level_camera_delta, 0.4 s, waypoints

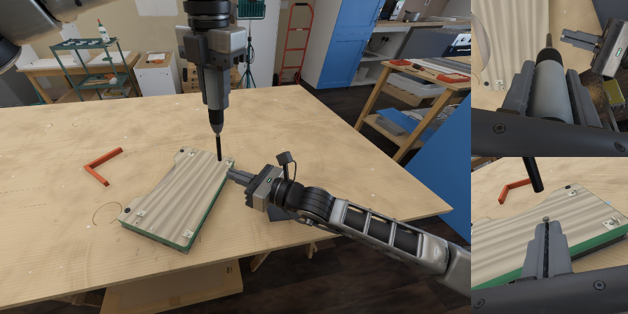R -8 353 325, -82 15 55, 56 4 83, 2. L -40 158 348, 1 100 1, 83 0 -56, 32. Base. Head 4 42. Camera 460, 0 67 74, 100 0 0

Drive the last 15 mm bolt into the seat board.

R487497507506499501499 L500499500500500500468 B500500500 E499500
